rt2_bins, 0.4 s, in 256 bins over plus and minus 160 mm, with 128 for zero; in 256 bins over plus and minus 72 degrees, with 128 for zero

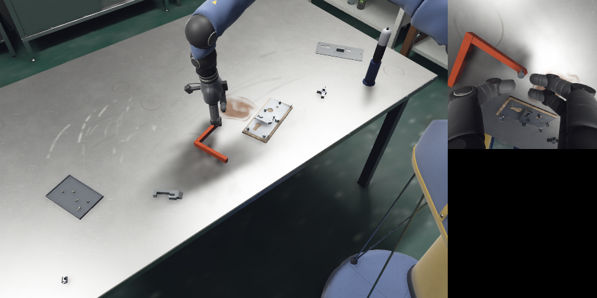R 682 -457 52, -16 -7 -98, -6 -100 8, 23, tips 0 -23 159, 15 22 160, -15 21 160. Base. Camera 684 510 997, -1 -65 -76, -100 2 0

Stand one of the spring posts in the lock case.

0 128 128 119 128 128 128 217 128 128 128 128 128 128 128 128 128 128 128 128
